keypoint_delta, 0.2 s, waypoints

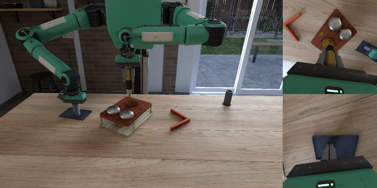R -355 521 853, 0 100 0, -99 0 13, 2. L -63 318 832, 1 100 1, -100 0 2, 28. Base. Camera 537, 0 43 90, 100 1 0

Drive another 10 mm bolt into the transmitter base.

R497487498497500503506501503 L500490500528500499471500500 B500500500
